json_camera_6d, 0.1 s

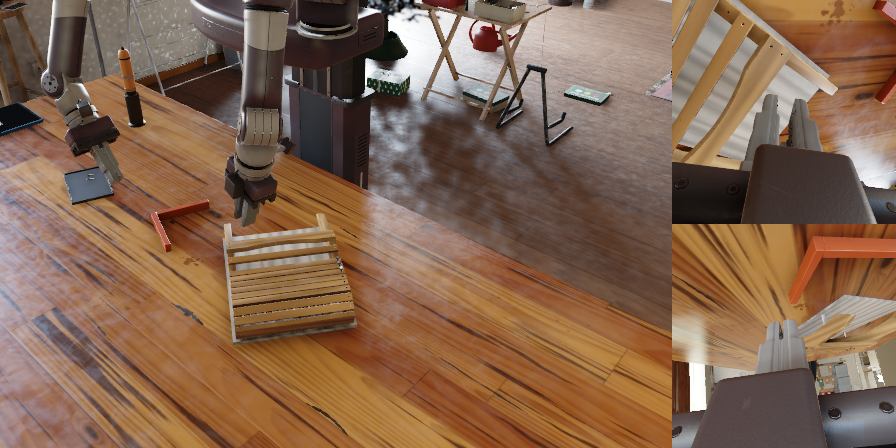R -469 -101 1349, 48 88 7, 71 -43 57, 2. L -173 -17 1210, -21 66 72, -61 -67 42, 13. Base. Camera 825, 0 -81 -58
{"right": {"position": [-0.469, -0.101, 1.349], "rotation": [-0.523, 0.224, 0.822, 0.706, -0.427, 0.565], "gripper": 0.002}, "left": {"position": [-0.173, -0.017, 1.210], "rotation": [-0.762, 0.352, -0.544, -0.612, -0.668, 0.424], "gripper": 0.013}, "base": [0.000, 0.000, 0.000]}

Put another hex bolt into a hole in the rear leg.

{"right": {"position": [-0.457, -0.093, 1.341], "rotation": [-0.526, 0.284, 0.802, 0.681, -0.424, 0.597], "gripper": 0.000}, "left": {"position": [-0.223, -0.039, 1.225], "rotation": [-0.895, 0.131, -0.426, -0.350, -0.797, 0.493], "gripper": 0.013}, "base": [0.000, 0.000, 0.000]}
